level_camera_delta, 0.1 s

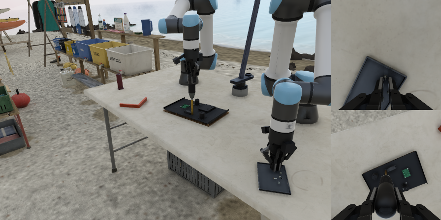R 111 366 1179, 0 100 0, -39 0 92, 36. L 364 560 711, 0 100 0, 98 0 20, 10. Camera 590, -2 41 91, 100 6 0

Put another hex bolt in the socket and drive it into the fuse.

R500504500500500500485 L500500500
